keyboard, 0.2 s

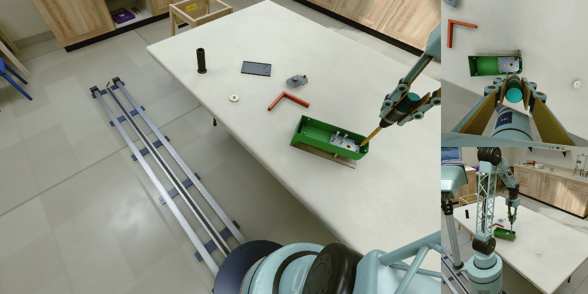R 460 397 371, -1 100 2, 82 2 -57, 33. Base. Head 2 57. Camera 664, 0 84 55, 100 0 0

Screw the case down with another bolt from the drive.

> d1 f19 s3 x32
